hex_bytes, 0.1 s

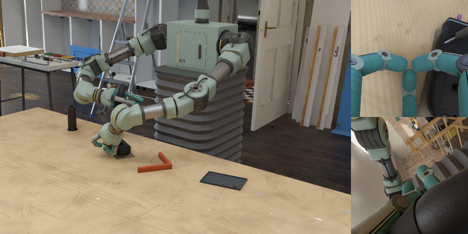R -146 498 1819, 95 9 -30, 24 41 88, 28, tips 0 27 135, 13 13 155, -19 9 155. L -269 650 1715, -42 70 58, 33 -48 82, 8, tips 0 12 132, 10 -6 132, -10 -6 133. Base. Camera 689, 1 29 96, 100 -3 0

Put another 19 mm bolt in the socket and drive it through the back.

7FD80C802800800800C738008008008008008008147FC802800800800800800800F13800800800800800800800800800800800800
